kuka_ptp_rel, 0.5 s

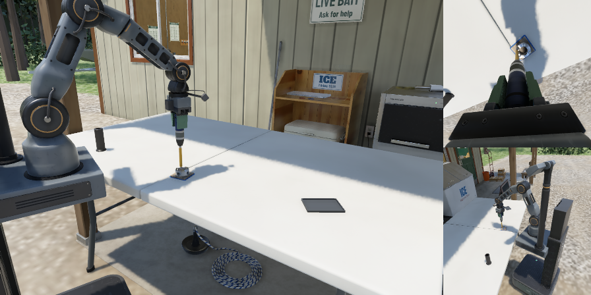R joints -2 20 109 1 52 2, 485 18 199, -1 0 -100, 0 -100 0, 33. Torso joints 480. Base. Camera 25 -971 475, 52 79 -32, 84 -55 0

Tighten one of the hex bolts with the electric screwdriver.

PTP_REL {A1 0.00, A2 0.11, A3 0.05, A4 0.00, A5 -0.15, A6 0.00}
GRIP(0.4)
